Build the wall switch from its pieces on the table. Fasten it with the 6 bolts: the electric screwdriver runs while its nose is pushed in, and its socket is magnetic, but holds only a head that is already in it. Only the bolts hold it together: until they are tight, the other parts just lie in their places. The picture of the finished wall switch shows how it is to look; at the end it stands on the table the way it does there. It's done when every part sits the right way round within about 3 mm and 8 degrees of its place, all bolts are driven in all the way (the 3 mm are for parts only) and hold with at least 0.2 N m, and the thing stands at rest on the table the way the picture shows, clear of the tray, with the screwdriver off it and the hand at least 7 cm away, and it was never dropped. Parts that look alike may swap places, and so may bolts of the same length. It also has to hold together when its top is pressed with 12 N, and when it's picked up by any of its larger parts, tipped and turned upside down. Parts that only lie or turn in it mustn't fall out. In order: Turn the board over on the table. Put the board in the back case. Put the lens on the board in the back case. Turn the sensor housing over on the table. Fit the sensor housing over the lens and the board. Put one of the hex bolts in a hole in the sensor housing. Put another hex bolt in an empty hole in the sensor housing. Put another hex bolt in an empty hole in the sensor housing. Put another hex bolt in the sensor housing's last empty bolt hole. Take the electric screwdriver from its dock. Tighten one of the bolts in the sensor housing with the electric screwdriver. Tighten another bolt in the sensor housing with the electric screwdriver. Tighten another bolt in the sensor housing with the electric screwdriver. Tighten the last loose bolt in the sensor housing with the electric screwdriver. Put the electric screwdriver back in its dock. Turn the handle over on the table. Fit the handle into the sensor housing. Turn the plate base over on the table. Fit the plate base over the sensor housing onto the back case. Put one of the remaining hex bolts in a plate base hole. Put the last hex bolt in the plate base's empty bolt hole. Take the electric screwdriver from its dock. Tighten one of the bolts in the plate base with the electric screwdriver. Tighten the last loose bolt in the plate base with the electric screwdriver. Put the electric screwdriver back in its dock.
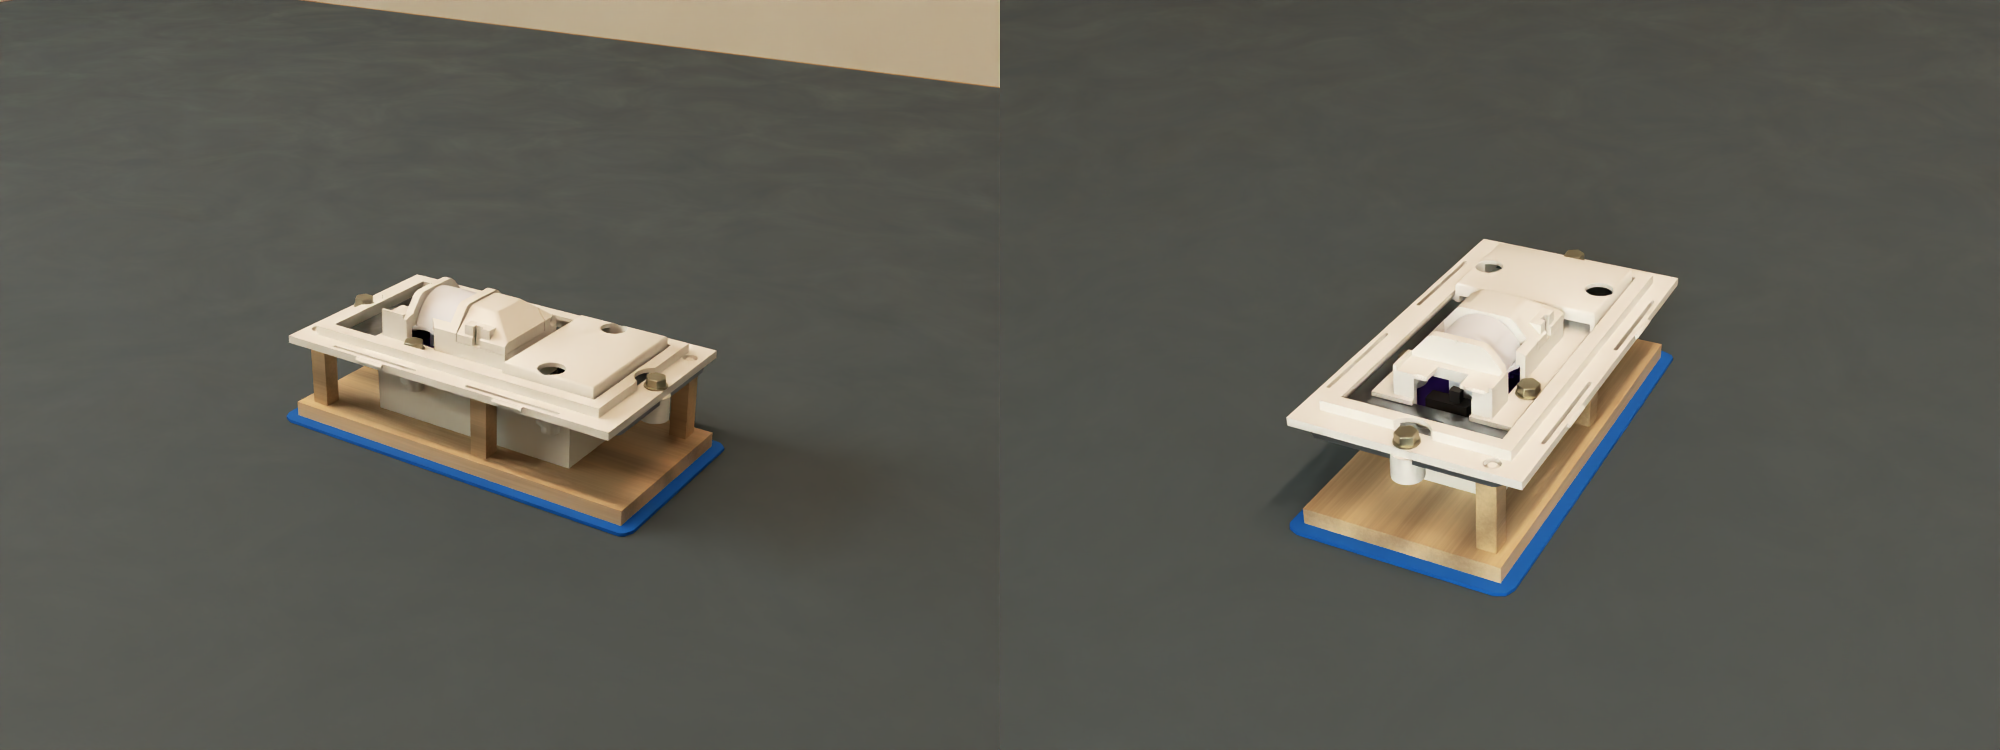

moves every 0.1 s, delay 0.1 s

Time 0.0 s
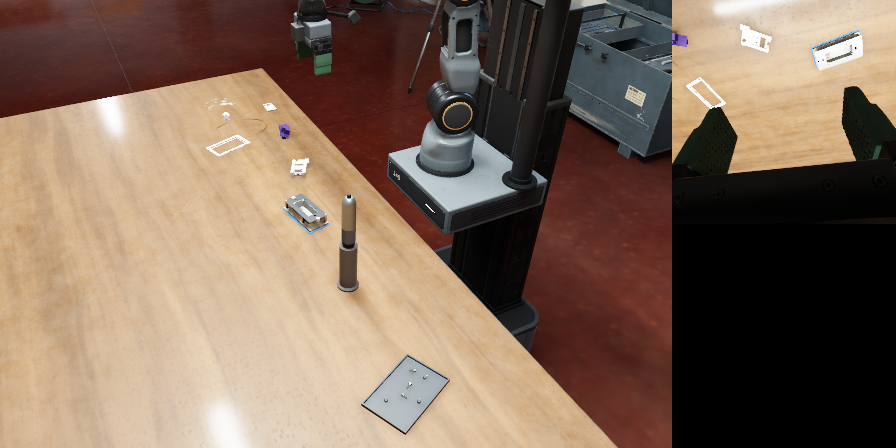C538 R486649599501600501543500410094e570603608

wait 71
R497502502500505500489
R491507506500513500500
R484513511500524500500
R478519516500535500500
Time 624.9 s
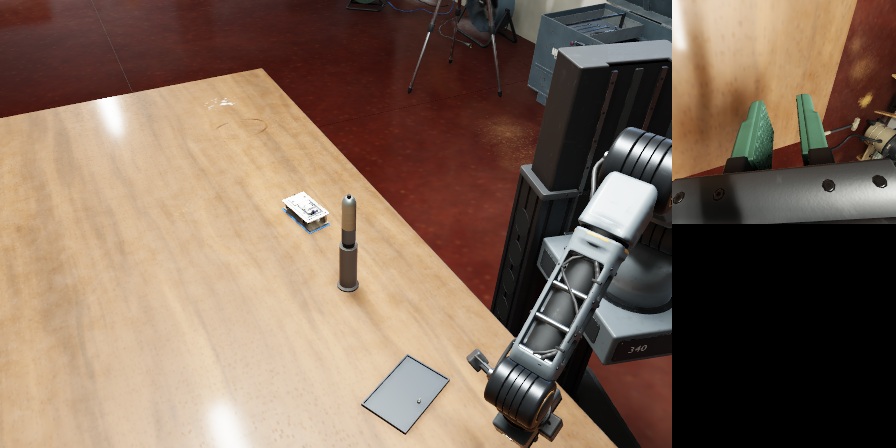C538 R574710396534586538566449556024e603612425

R454510526529525516500
R455513528529524519500
R457516530529523520500
R460519531528522521500
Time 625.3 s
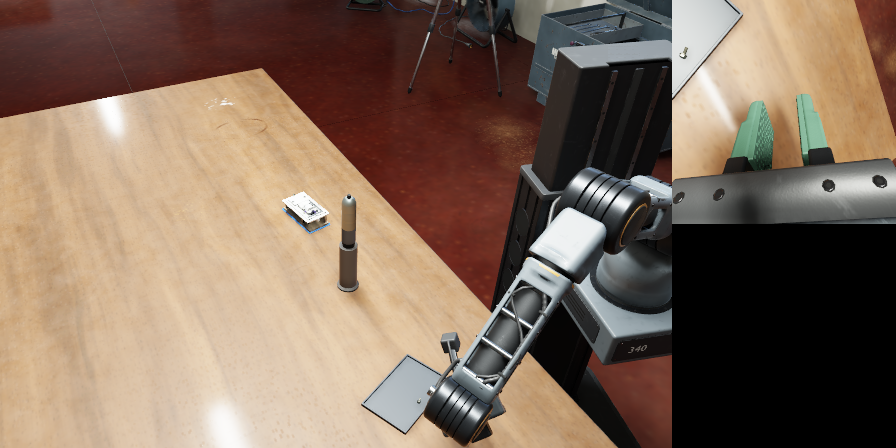C538 R554715407532573560590456506024e591627422

R464520530527520521500
R472518528524517519500
R481515523519513516500
R488511517513509512500
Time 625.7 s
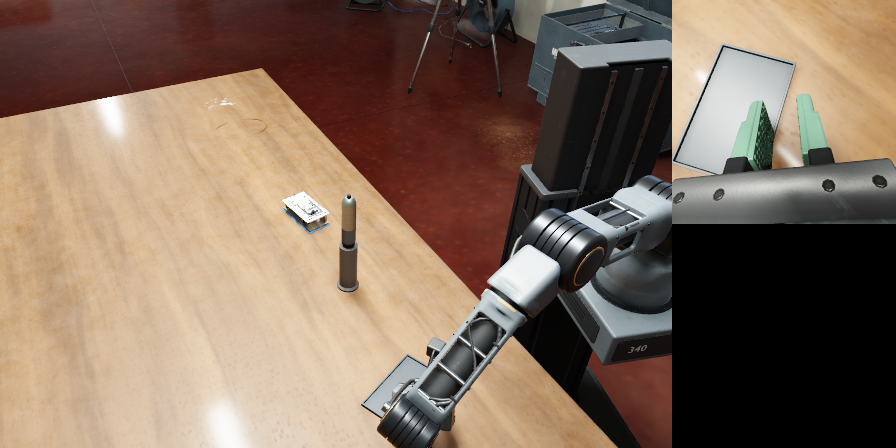C538 R540723420533556576594491466024e581648423

R493507510508505507500
R497504505
R500501501501500501500
hold
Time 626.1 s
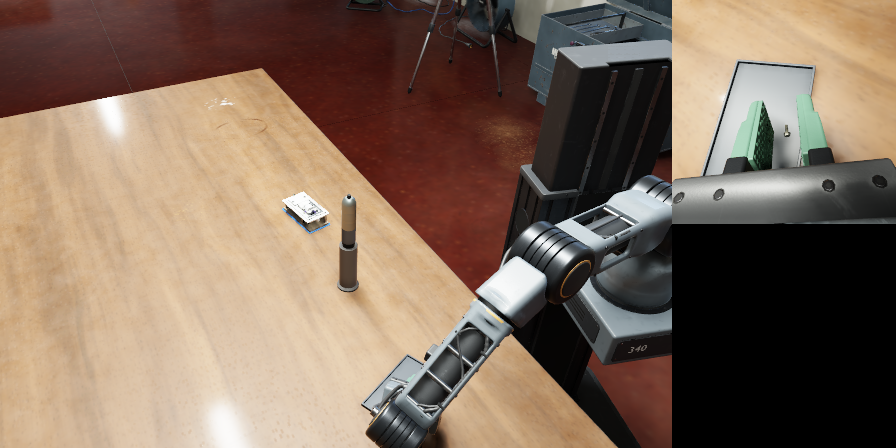C538 R538725423533552579592500462024e579652424

hold
hold
R500500500
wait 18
R500500500500500500496
R499501500500499499500
R498501500499499497496
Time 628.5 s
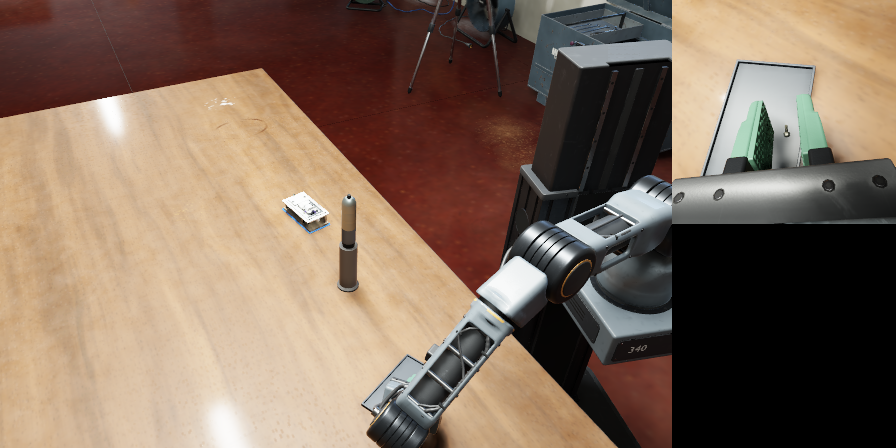C538 R538725423532552579593500462024e579651424

R498501500499499496500
R498502500498499496496
R499502500498499496500
R499502500498499496496
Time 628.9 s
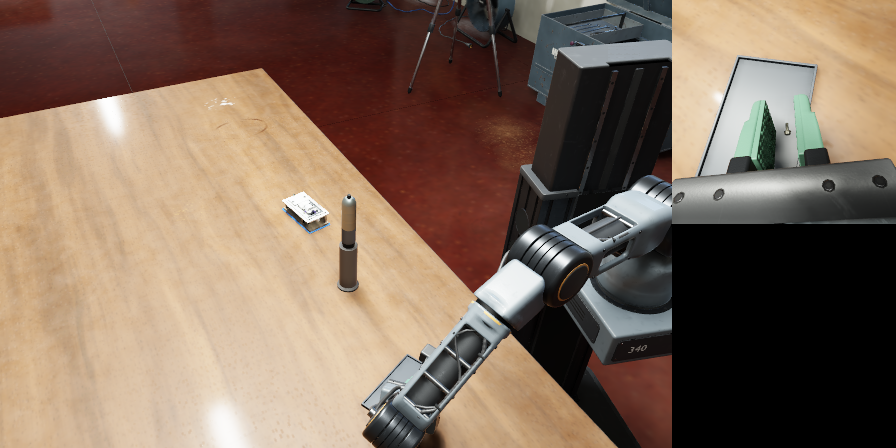C538 R537725422534552578593494464020e579653424

R499502500499499496500
R499502500499499496496
R499503500499499497495
R500504500
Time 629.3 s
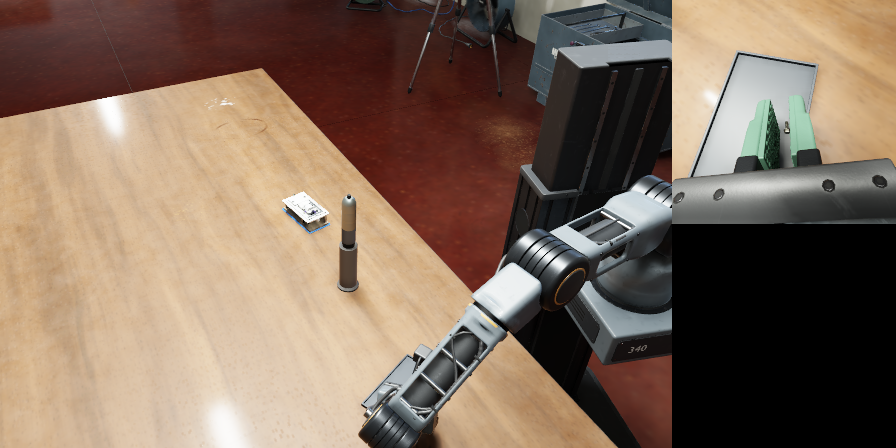C538 R537726422536551578593488465011e578656425

R500505500
R500504500
R500503500
R500502500
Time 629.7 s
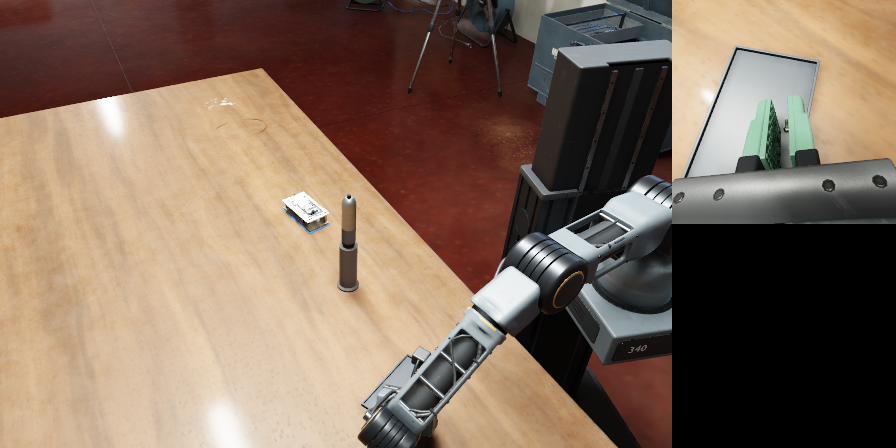C538 R537728423536551578593487466011e578658424

R500502500
R500502500
R500500500
hold
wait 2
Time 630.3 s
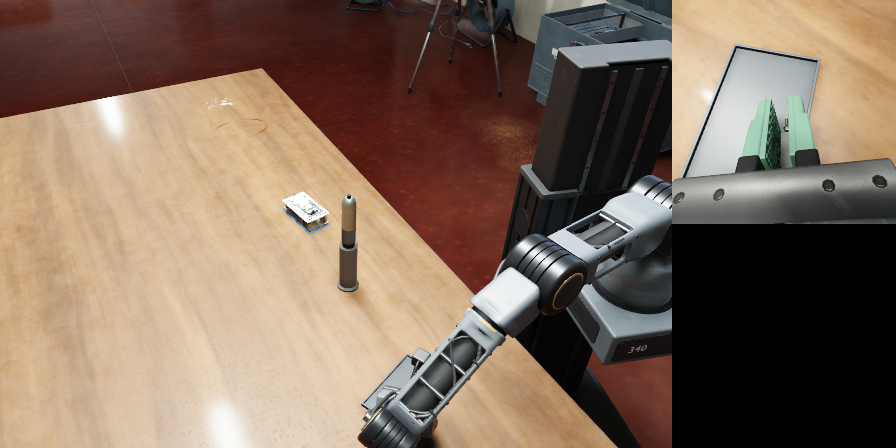C538 R537728422536551578593487466011e578658424

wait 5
R501500501499500499497
hold
R500500501500500500500
hold
R500500500500500500497
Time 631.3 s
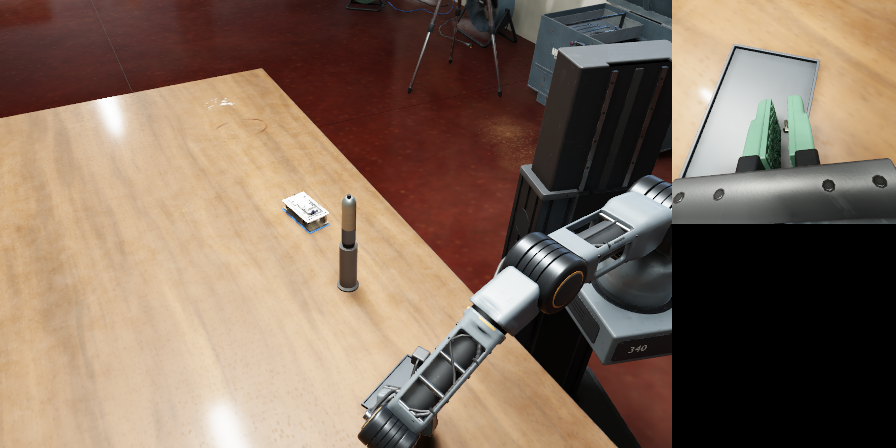C538 R537728423536552578593486466007e578658425

hold
hold
R500500500500500500505
hold
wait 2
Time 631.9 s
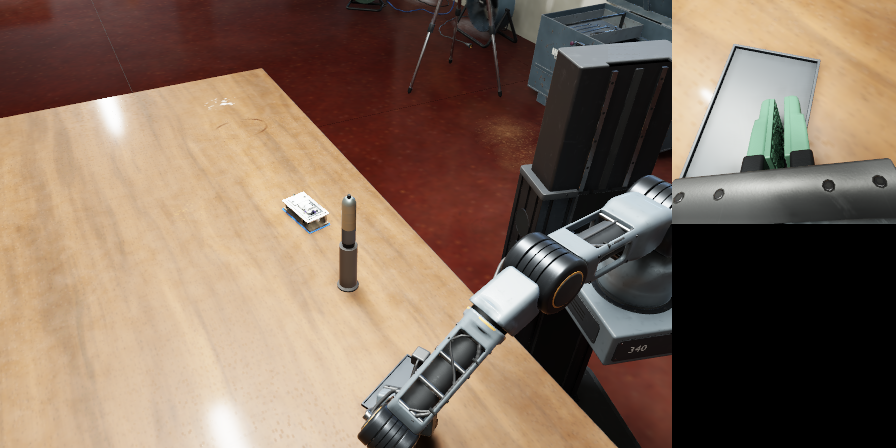C538 R537728423536552577593486466006e578658425

hold
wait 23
R500498500
R500492499
R500484499
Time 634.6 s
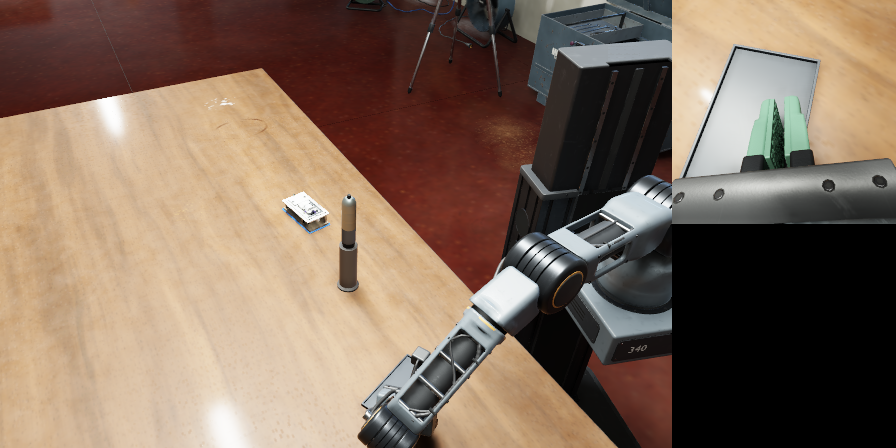C538 R537728423536552578593486466006e578657425

R501477499
R501475500
R500480500
R500487500
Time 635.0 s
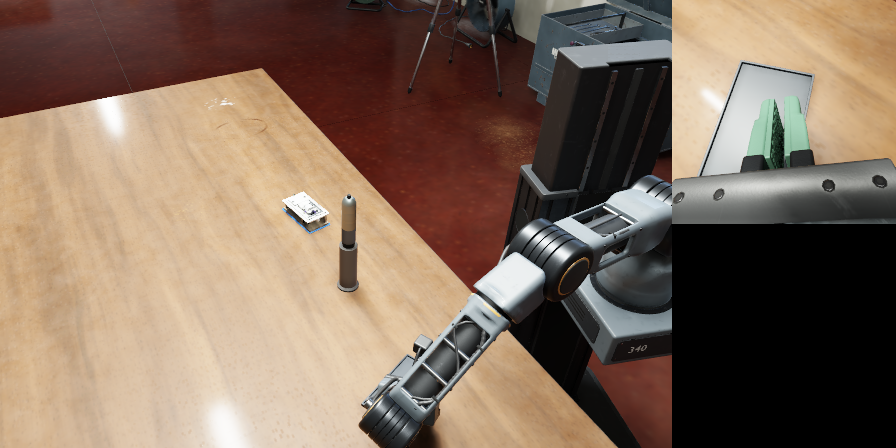C538 R537719422536552577593486466006e579649425

R500494500
hold
hold
hold
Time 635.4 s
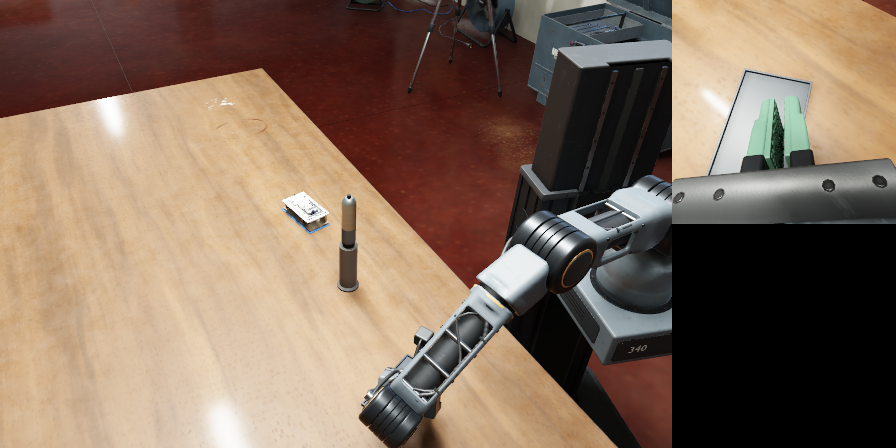C538 R537716422536552577593486466006e579648425

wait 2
B499500500
B492500500
B480500500
B467500500
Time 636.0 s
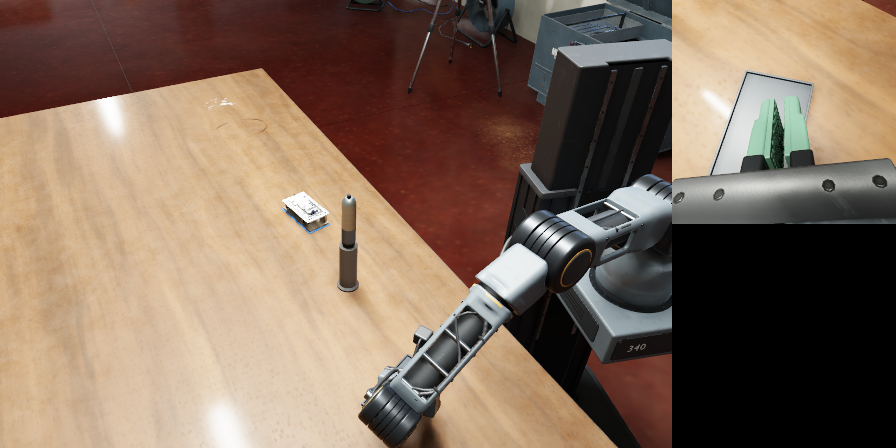C538 R537716424536552578593486466006e579648426

B456500500
B447500500
B441500500
B436500500
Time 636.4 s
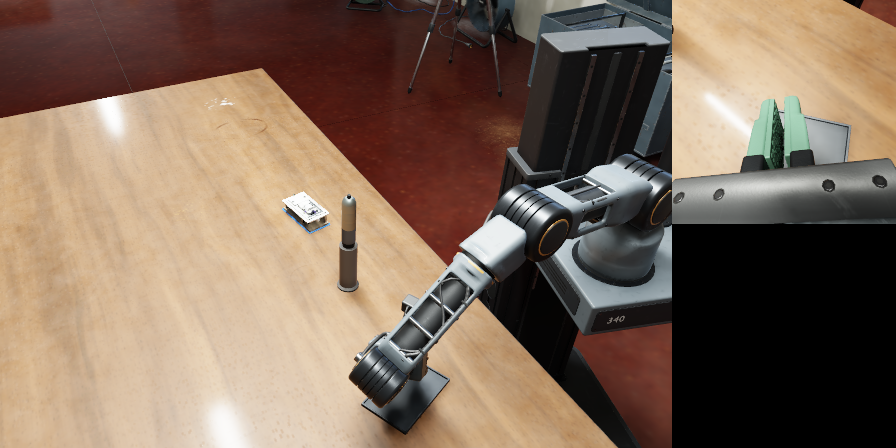C538 R533716447536552578593486466006e575648450

B433500500
B434500500
B438500500
B445500500
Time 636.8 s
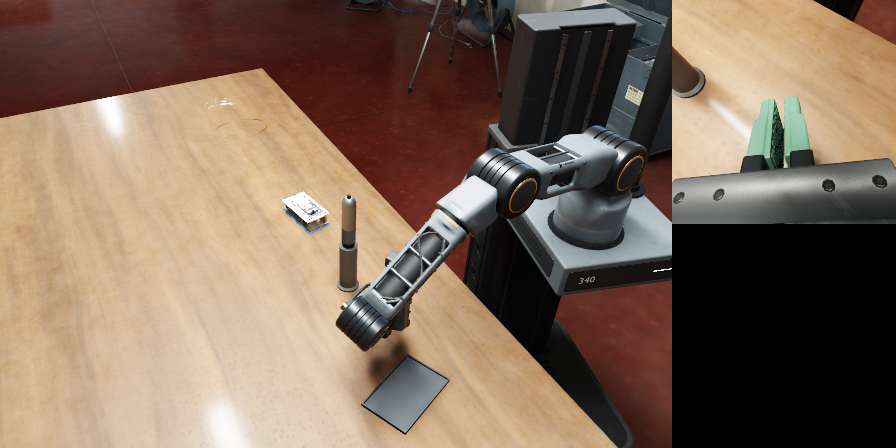C538 R528716471536552577593486466006e571648471

B452500500
B464500499
B475500500
B487500500
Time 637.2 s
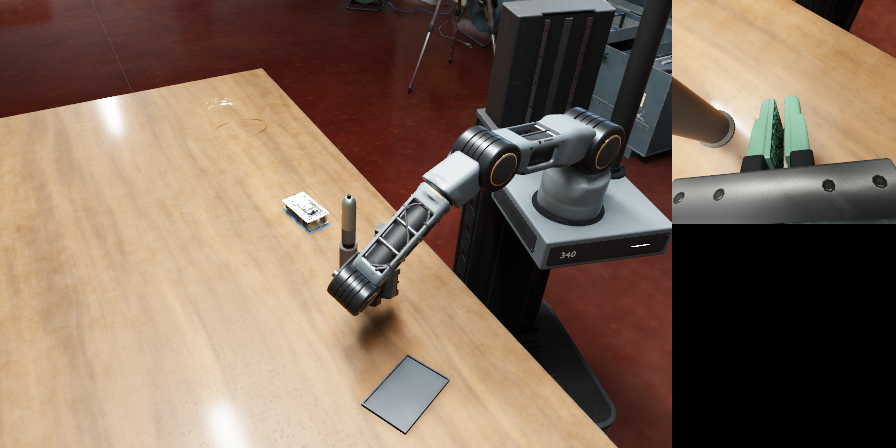C538 R525716490536552577593486466006e567648493

hold
hold
hold
hold
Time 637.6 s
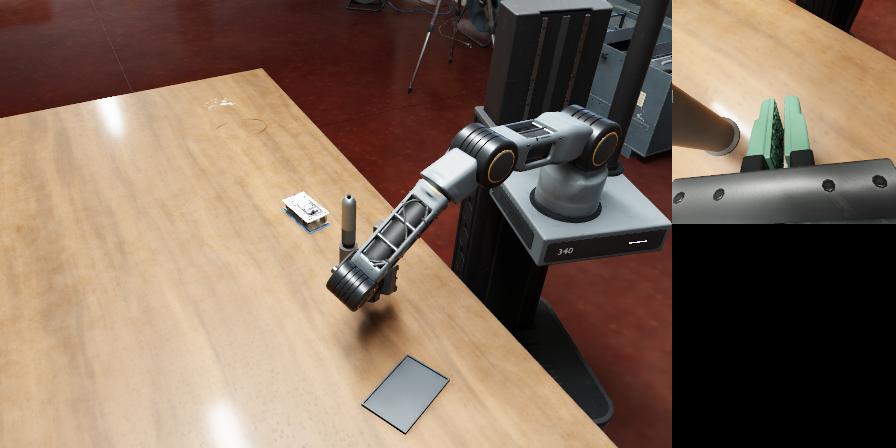C538 R525716491536552577593486466006e567648494

hold
hold
hold
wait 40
R502499500
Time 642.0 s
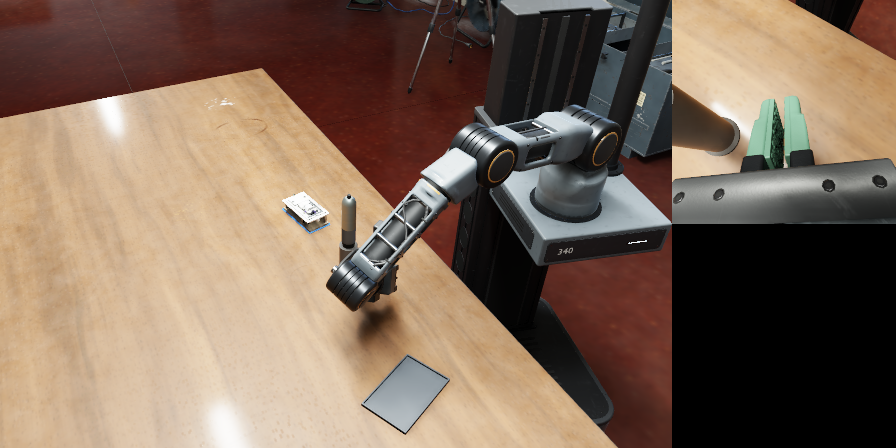C538 R525716491536552577593486466006e567648494

R509493502
R518486505
R526478508
R531473510500501501500
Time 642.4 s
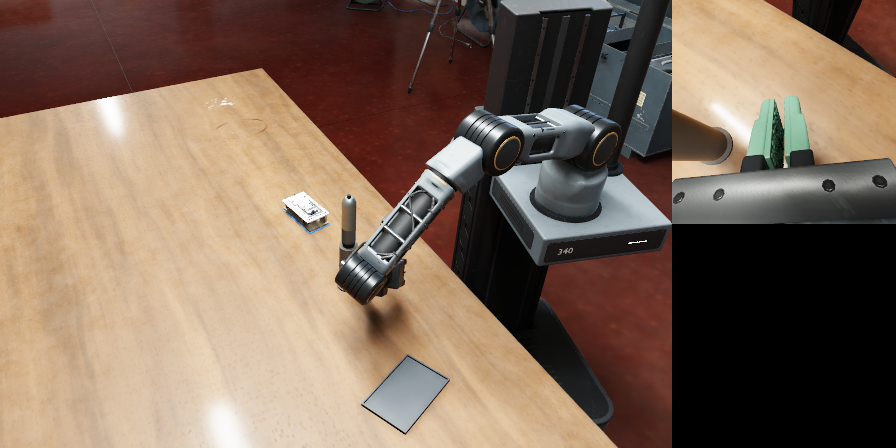C538 R531711493536552578593487466006e570637495

R533471514499503504500
R533471519499505509500
R529472527498510516500
R526474534497515522500
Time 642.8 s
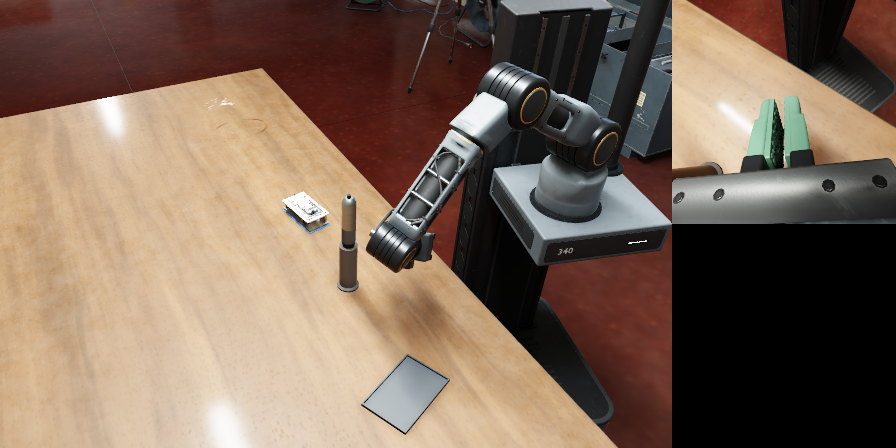C538 R543701500534556575592495462006e577621499

R522480539496520527500
R519486541495525532500
R510494535495528532500
R501500529495530531500
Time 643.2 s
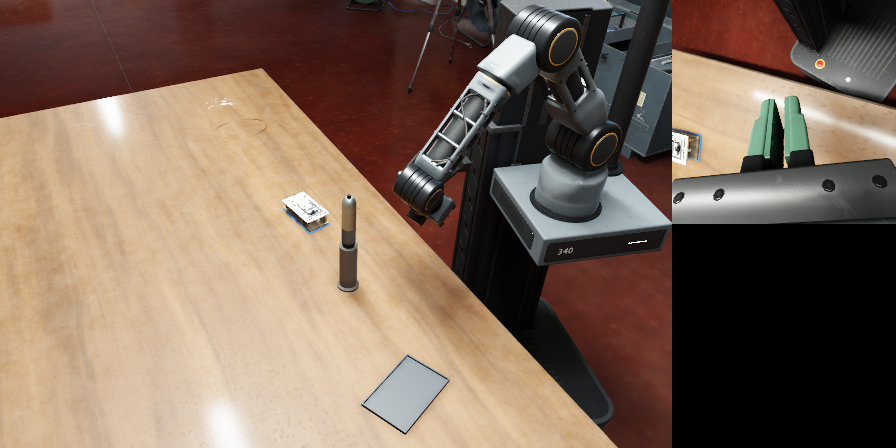C538 R552693517527576559566530431006e593598517

R490506522494531530500
R481508517494531529500
R468510515494532528500
R457512513494533526500
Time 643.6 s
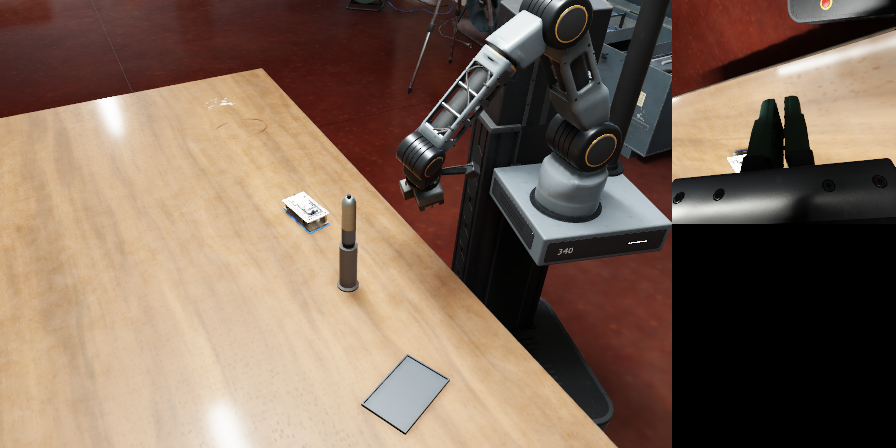C538 R545697526514590542513540409006e596594525

R450514514494532524500
R447515516494530522500
R447516516494526520500
R447516516495524518500
